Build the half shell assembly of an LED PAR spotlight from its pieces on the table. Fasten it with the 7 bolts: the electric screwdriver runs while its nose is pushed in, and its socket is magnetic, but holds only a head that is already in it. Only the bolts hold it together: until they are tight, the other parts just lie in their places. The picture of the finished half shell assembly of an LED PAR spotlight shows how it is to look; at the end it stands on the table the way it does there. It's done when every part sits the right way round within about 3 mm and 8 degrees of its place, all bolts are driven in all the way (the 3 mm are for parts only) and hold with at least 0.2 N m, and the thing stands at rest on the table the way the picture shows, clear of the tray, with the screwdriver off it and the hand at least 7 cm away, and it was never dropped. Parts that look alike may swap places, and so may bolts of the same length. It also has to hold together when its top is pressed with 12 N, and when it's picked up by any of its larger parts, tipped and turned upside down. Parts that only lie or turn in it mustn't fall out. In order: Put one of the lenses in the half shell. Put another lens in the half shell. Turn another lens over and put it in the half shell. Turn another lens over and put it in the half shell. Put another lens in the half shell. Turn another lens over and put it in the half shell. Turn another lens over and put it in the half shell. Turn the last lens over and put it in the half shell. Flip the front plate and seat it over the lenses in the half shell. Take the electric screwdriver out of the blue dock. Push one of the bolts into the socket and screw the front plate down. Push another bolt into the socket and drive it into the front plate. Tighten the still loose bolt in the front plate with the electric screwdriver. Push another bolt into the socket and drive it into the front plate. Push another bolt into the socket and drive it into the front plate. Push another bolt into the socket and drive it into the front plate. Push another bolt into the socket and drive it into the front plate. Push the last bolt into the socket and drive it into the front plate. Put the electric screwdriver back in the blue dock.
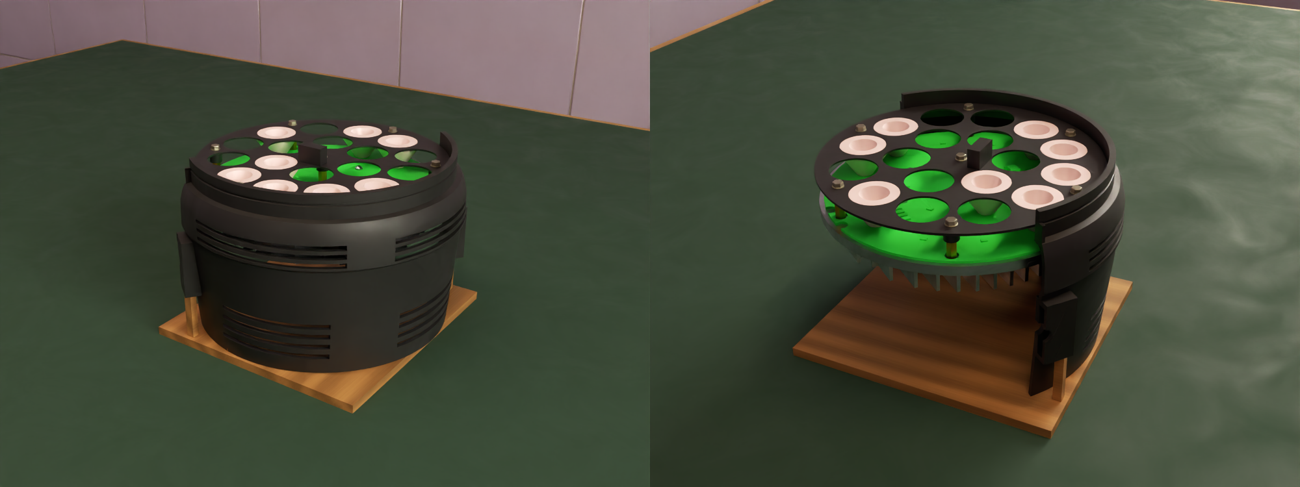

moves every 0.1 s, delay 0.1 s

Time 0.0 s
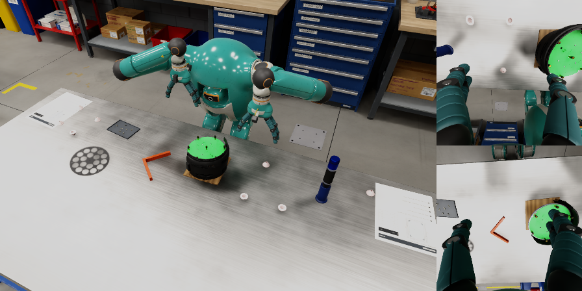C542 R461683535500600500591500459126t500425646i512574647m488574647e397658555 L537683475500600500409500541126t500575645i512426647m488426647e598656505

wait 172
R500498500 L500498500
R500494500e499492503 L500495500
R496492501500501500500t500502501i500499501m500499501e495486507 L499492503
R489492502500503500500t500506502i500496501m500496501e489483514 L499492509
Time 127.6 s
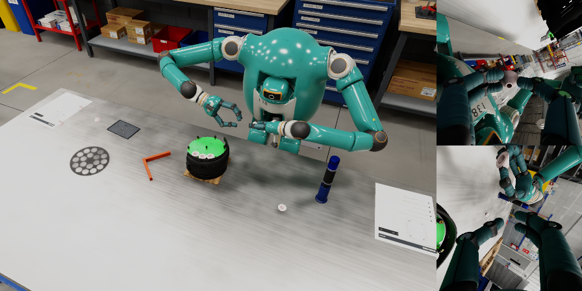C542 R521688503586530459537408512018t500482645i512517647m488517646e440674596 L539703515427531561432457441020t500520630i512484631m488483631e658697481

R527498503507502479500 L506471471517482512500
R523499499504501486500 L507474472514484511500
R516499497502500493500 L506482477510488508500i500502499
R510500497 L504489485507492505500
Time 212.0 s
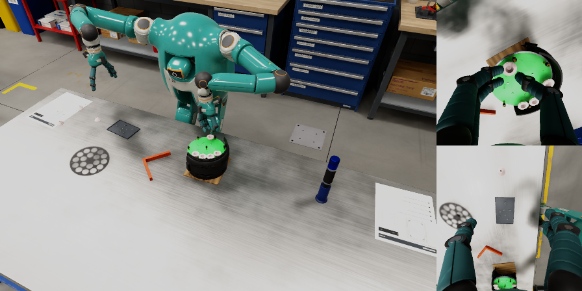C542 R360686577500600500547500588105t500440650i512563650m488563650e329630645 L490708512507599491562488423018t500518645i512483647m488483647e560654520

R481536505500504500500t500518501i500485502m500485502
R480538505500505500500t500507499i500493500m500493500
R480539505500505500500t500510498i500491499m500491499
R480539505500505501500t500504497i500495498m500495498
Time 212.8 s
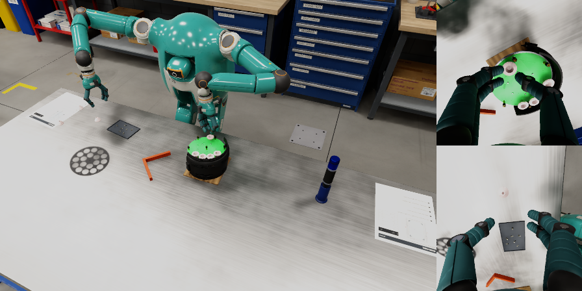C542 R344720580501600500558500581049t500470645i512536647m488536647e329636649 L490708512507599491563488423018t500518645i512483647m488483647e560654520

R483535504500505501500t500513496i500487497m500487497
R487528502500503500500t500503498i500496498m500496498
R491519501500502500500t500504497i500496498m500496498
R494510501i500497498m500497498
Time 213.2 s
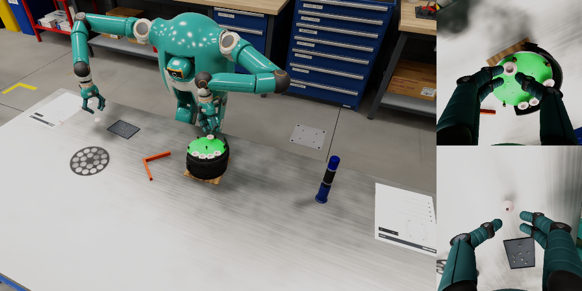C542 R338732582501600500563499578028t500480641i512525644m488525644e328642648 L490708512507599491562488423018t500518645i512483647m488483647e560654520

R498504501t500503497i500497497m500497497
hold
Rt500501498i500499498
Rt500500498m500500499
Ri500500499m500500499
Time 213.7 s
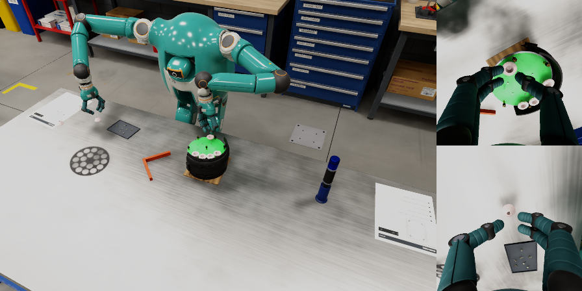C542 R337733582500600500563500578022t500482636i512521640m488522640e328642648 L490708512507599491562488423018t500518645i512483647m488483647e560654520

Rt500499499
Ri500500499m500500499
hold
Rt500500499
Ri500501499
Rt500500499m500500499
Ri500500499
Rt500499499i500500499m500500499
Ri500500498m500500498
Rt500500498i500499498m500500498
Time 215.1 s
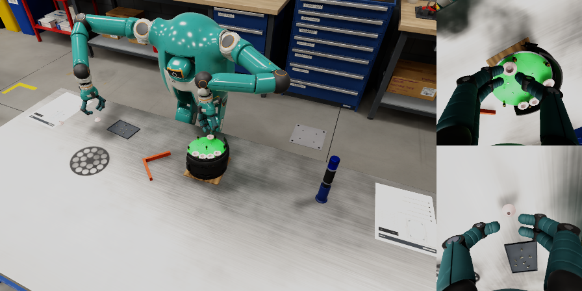C542 R337734582500600500563500578032t500475632i512523631m488524631e328643648 L490708512507599491562488423018t500518645i512483647m488483647e560654520

R499522500t500500498e499509494
R499524501
R499521500
R501519501
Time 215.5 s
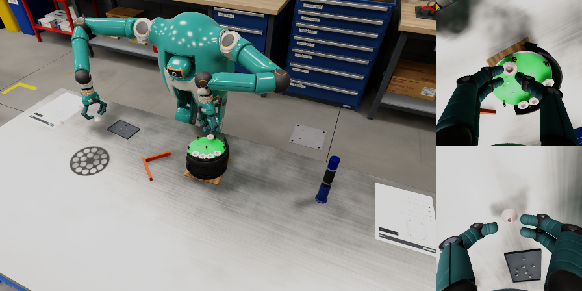C542 R336741582500600500563500578033t500474630i512524631m488524631e327646646 L490708512507599490563488423018t500518645i512483647m488483647e560653521

R500510500
R500504500
hold
hold
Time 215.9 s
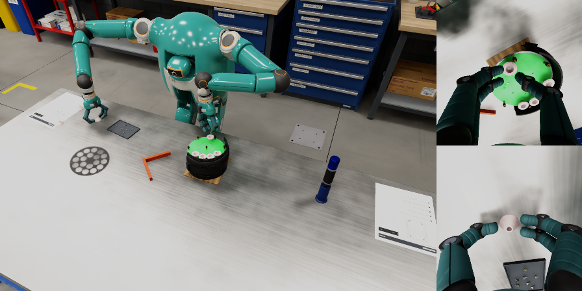C542 R337747582500600500563500578033t500474629i512524631m488524631e327650645 L490708512507599491562488423018t500518645i512483647m488483647e560654521

hold
hold
R500500500
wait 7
R500501500
R500502501
R499503501
R499504500
R500503500
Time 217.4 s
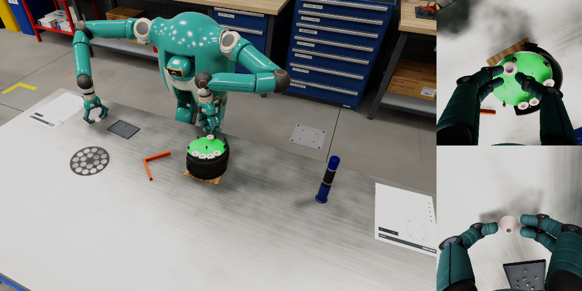C542 R336748582500600500563500578033t500474629i512524631m488524631e327650645 L490708512507599491562488423018t500518645i512483647m488483647e560654521

hold
R500502500
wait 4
Re500505503
Ri500501501
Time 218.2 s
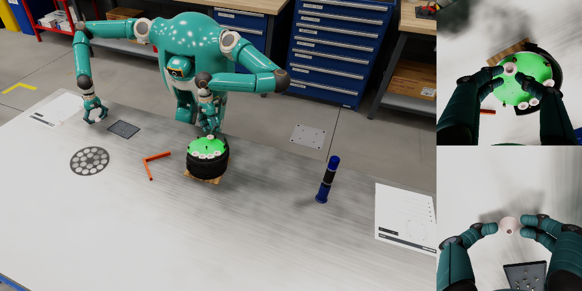C542 R336748582500600500563500578033t500474629i512524630m488524630e327651645 L490708512507599491562488423018t500518645i512483647m488483647e560654521

Rt500505500i500496500m500495500
R500501500
Ri500495500m500495500
Rt500503500i500496500m500495500
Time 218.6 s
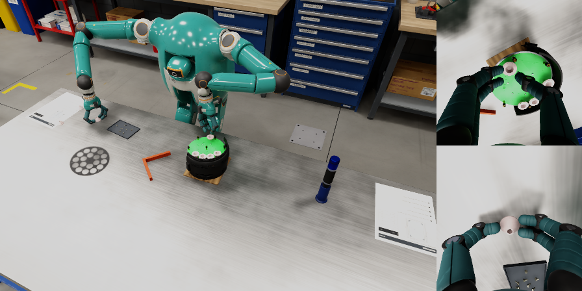C542 R336748582500600500563500578025t500479629i512521630m488520630e327651646 L490708512507599491563488423018t500518645i512483647m488483647e560654521

Rt500497500i500496500m500500501
Rt500498500i500500501
Rt500500499i500500499m500499499
Rt500503499i500499499m500498499
hold
Rt500503500i500498500m500497500
hold
Ri500497500e500505503
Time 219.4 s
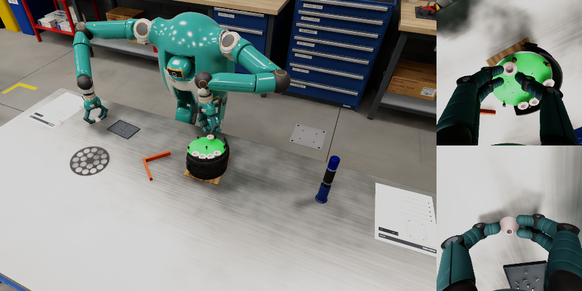C542 R336748582500600500563500578023t500479629i512518630m488518630e327651646 L490708512507599491562488423018t500518645i512483647m488483647e560654521

Rt500503499m500497499
R500498500
R500495500m500497499
R500494500t500503499m500497499
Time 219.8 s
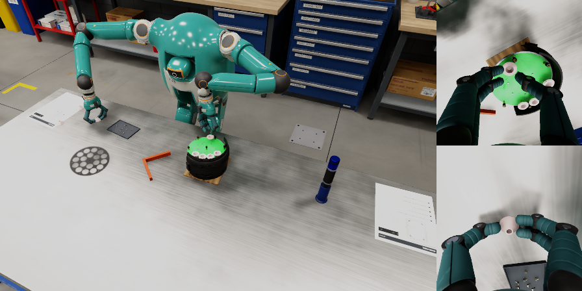C542 R336747582500600500563500578021t500479629i512517630m488518630e327652646 L490708512507599491563488423018t500518645i512483647m488483647e560654520

Rt500503499i500498499m500497499
hold
R501500500t500504498i500497499m500496499
Rt500505498
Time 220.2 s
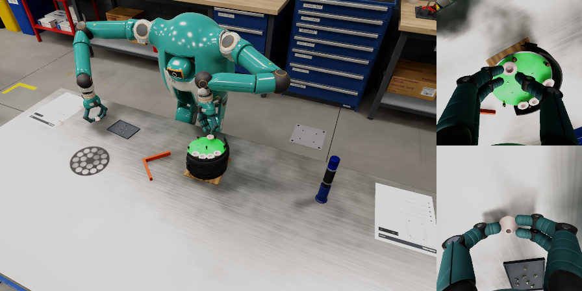C542 R336746582500600500563500578020t500479629i512517630m488517630e327651647 L490708512507599491563488423018t500518645i512483647m488483647e560654520

Ri500496499m500496499
Rt500506497m500495498
Ri500495498
R500498500t500504498i500496498 L499499500
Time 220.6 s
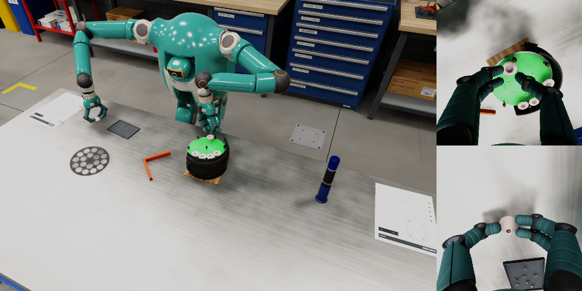C542 R337746582500600500563500578019t500480629i512516631m488517631e327651647 L490708512507599491563488423018t500518645i512483647m488483647e560654520

R500494500t500503499i500497499m500496499 L498495501501499500500
R503489498499500499500 L496490502502498503500
R510484494498499497500 L491486504504496509500
R519482489497497494500 L485484508508493515500
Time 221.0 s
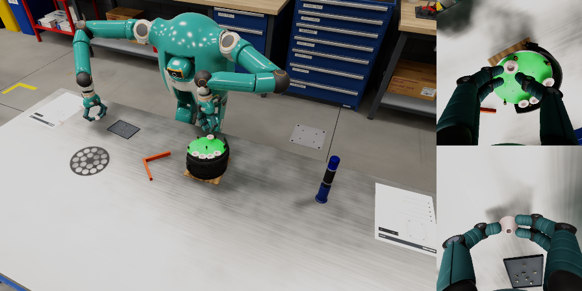C542 R338743581501600499563500578019t500480629i512516631m488517631e327649647 L488705513504600493564492424018t500518645i512483647m488483647e561653521

R530483484496496490500 L479485511512489521500
R539485481495495488500 L474487512516487526500
R544486478493495486500 L471489513518487527500
R545486477493495485500 L470490513520487528500
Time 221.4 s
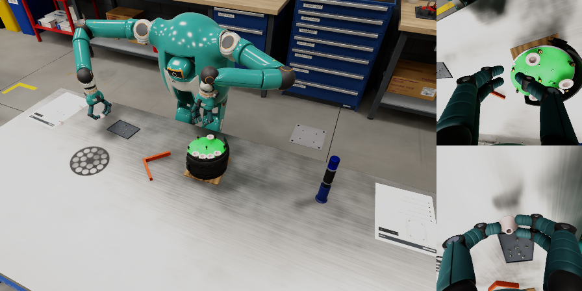C542 R352736574516598493558496582019t500480629i512516631m488517631e327650645 L478699518472595510573528437018t500518645i512483647m488483647e568653526

R546486477493495485500 L470490513522488527500
R546485478492495485500m500496498 L470490513524489526500
R546483479491495485500 L469490513525490526500
R545482481492495484500i500497498e500511490 L469491514526491525500
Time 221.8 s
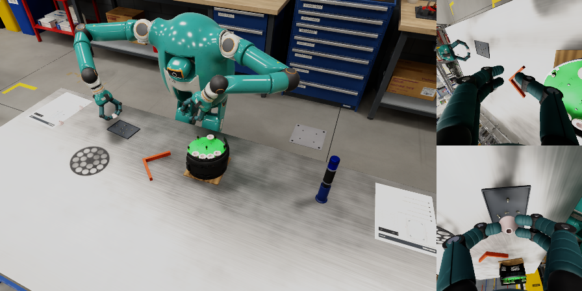C542 R372729565538591485550494586019t500480629i512516631m488517631e327655641 L464694524435570529562571466018t500518645i512483647m488483647e572662531

R545481481492496484500 L469491514527492524500
R545481481491497483500 L469492514526494523500
R544479482490497483500 L470493514524496521500
R543477483490497483500 L472495514520498516500
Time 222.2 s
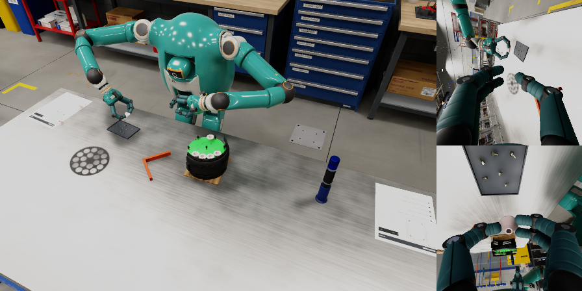C542 R393720556560577477543493590019t500480629i512516631m488517631e328662636 L450689530414529541534594504018t500518645i512483647m488483647e568684535

R542474483490497482500e504520489 L475496512514499511500
R540473483490498481500 L480497509508499507500
R538470483489499480500 L486499506
R536469484489500478500 L492500504
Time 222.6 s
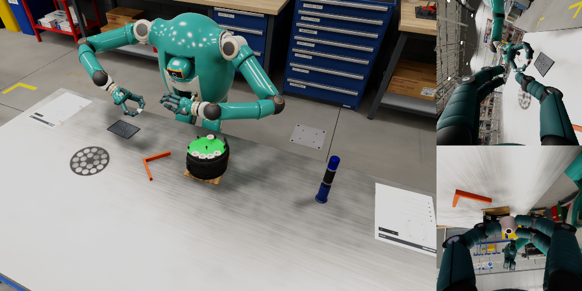C542 R411708549578554470539496592019t500480629i512516631m488517631e330672632 L440687535410508543519596522018t500518645i512483647m488483647e561693536

R534468485488501477500
R530470485488502477500e518541496
R525472487488502478500
R518478489490502481500e526544500
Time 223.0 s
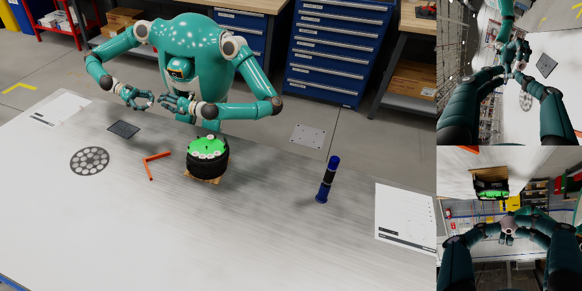C542 R425694542590520462539499592019t500480629i512516630m488516631e338689630 L438687535410508543519596522018t500518645i512483647m488483647e560693536

R512485493493502486500e525538502
R506491497496502492500
R502497499498501496500
hold
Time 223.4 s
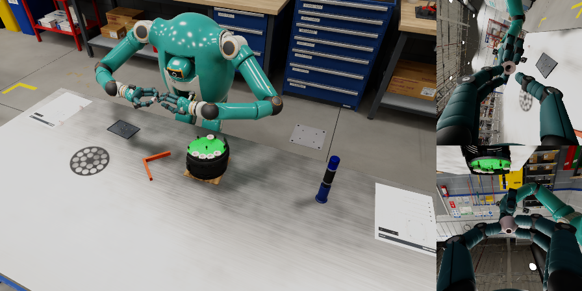C542 R429688540591500459541500591019t500480629i512516630m488516631e345700631 L438687535410508543519596522018t500518645i512483647m488483647e560693536

hold
hold
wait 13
L498500501500501500500
Rt500503499 L495500502501501501500
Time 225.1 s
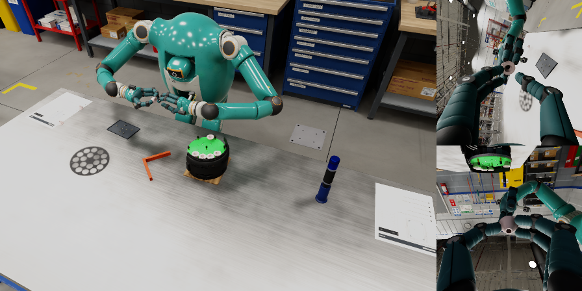C542 R429688540591500459541500591019t500480629i512516630m488516631e345700631 L438687535410508543519596522018t500518645i512483647m488483647e560693536

L491500503501502502500
L489499504501502502500
L490499504501502502500
L493501503
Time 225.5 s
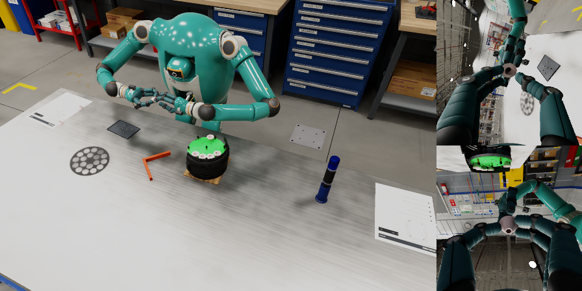C542 R429688540591500459541500591019t500480629i512516630m488516631e345700631 L435687537411505545517596522018t500518645i512483647m488483647e556696535

L497501502500501501500
hold
hold
hold
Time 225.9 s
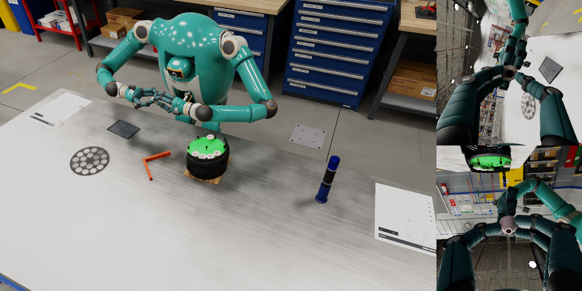C542 R429688540591500459541500591019t500480629i512516630m488516631e345700631 L433687537412504547516596522018t500518645i512483647m488483647e555697535

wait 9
L499500500
hold
L498500500
hold
L498500500
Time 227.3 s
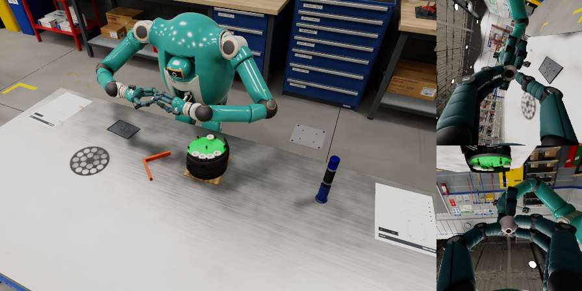C542 R429688540591500459541500591019t500480629i512516630m488516631e345700631 L433687537412504547516596522018t500518645i512483647m488483647e554697535

hold
L498500500
hold
L499500501
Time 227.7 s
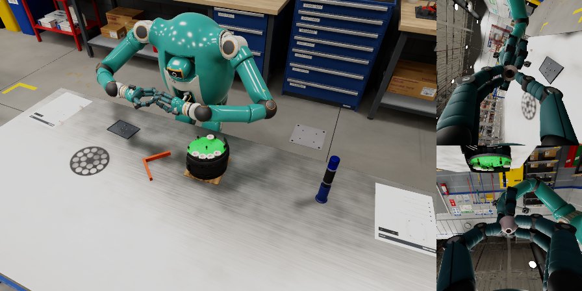C542 R429688540591500459541500591019t500480629i512516630m488516631e345700631 L432687537412504547516596522018t500518645i512483647m488483647e554697534

Ri500498499 L498500501
L498500501
L501500500
Lt500499501
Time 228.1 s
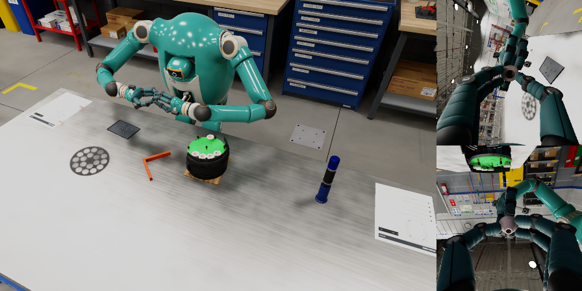C542 R429688540591500459541500591019t500480629i512516630m488516631e345700631 L432687538412504547516596522018t500518645i512483647m488483647e554697534

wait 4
Lt500500499
Lt500498499i500501500m500501500
Lt500494500i500505500m500505500
Lt500495500
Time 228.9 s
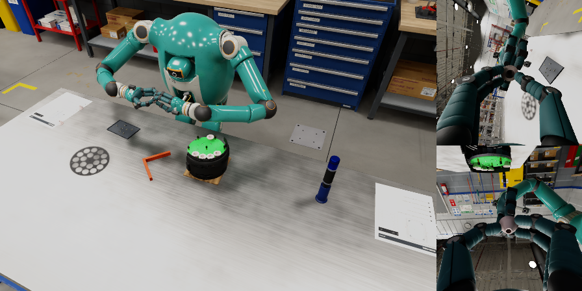C542 R429688540591500459541500591019t500480629i512516630m488516631e345700631 L432687538412504547516596522016t500517645i512483647m488484647e554697534

Lt500495500i500505500m500506500
Lt500499500i500501500m500506500
Li500501499m500507499
Lt500496499i500503499m500503499
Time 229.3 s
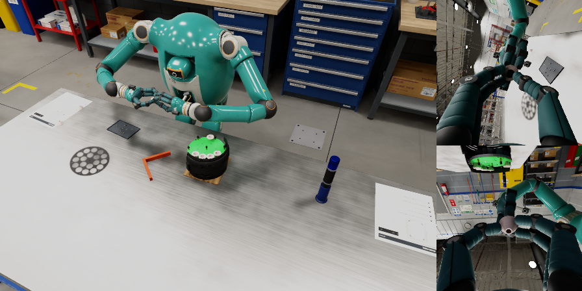C542 R429688540591500459541500591019t500480629i512516630m488516630e345700631 L432687537412504547516596522010t500514646i512486647m488488648e554696534

Lt500493497i500505498m500505497
hold
hold
Lt500494498m500505498
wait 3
Rt500501500i500499500m500498499
Rt500499500i500501500m500501500
Rt500498500i500502500m500502500
Rt500497500i500503500m500503500
Rt500495500i500504500m500504500
Rt500493501i500507500m500507500
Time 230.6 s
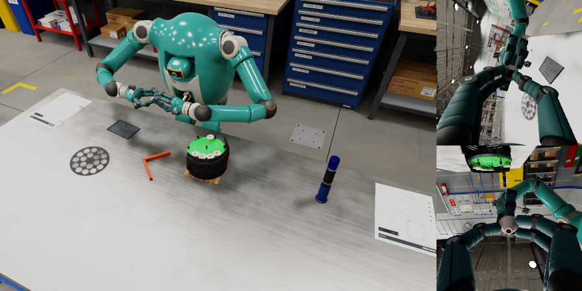C542 R429688540591499459541500591023t500478629i512518630m488518630e345700631 L432687538412504547516596522010t500514646i512486647m488487647e554697534

hold
Rt500495501
hold
Rt500501500
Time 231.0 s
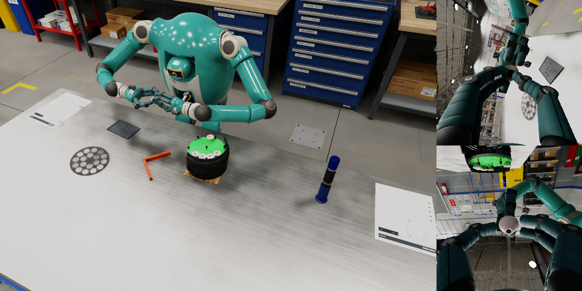C542 R429688540591499459541500591036t500471630i512524630m488524630e345700631 L432687538412504547516596522010t500514646i512486647m488487647e554697534

Rt500503500
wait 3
Rt500501499
Rt500502499
hold
Rt500501500
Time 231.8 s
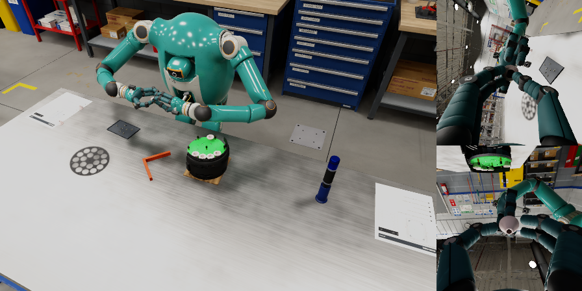C542 R429688540591500459541500591033t500475629i512525630m488525630e345700631 L432687538412504547516596522010t500514646i512486647m488487647e554697534

R499500500
R496500502 L503500498499500499500
R492501504500500501500e502503508 L508499494498500497500
R484505506502500503500e500501512 L515498488494500494500
R477511507505501506500 L522497482490501489500
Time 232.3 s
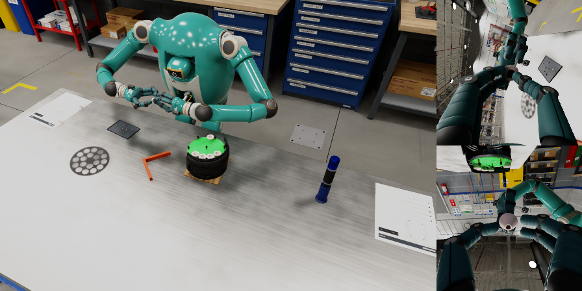C542 R427688541591501459541500591032t500475629i512525630m488525630e345700634 L434687536412508546519596520010t500514646i512486647m488487647e557692533

R469519509508502511500t500499500 L528496475485502483500
R465524510510502515500 L531496470480502479500
R463528511512502517500 L531497468478503476500
R463530512513502517500e481464513 L531498467478504475500
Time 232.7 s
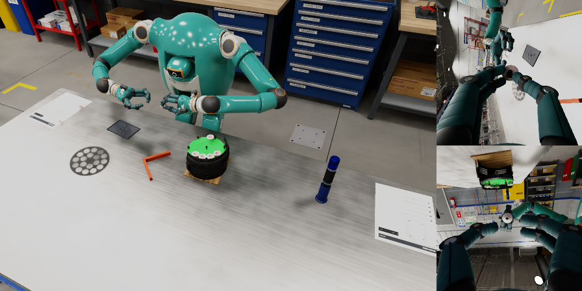C542 R413697545588522458544496590033t500474629i512525630m488525630e337689641 L447687525419542542544590496010t500514646i512486647m488487647e563669526

R462530513512503516500 L530502467478505474500
R460529515511503515500 L529507468478506473500
R459527517511503515500e490470514 L527514470479506473500
R459524517510503514500 L526519471480507473500
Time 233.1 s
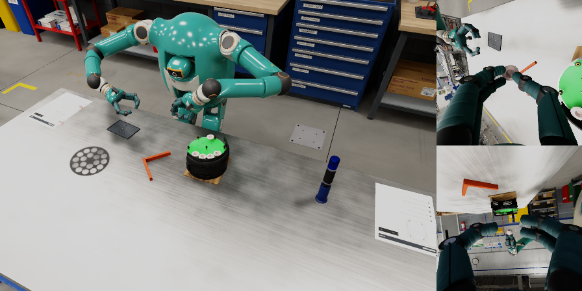C542 R396711551578549460549492587033t500474629i512525630m488525630e332676647 L461689510446580527573560467010t500514646i512486647m488488647e560654520

R458522518510503514500 L526522472481508472500
R458521519510504513500e494473512 L525524474482508472500
R457519520509504513500 L522522476483507474500
R457518522509504512500 L519520479486507477500
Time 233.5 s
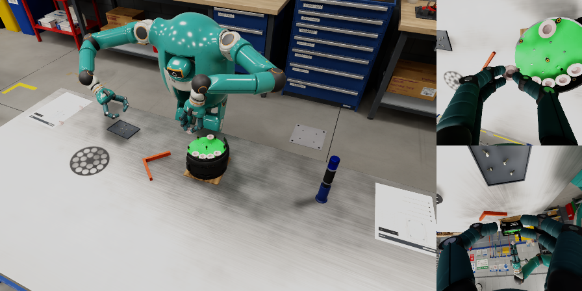C542 R377721559564568465556490582033t500474629i512525630m488525630e329665652 L473699498485599507584516448010t500514646i512486647m488488647e552650515

R457514523509504512500 L513514485490505483500
R458513524509504512500 L509510491494503489500
R457511525509504512500e500472509 L504505496497502495500
R458510527508504511500 L501502499499501498500
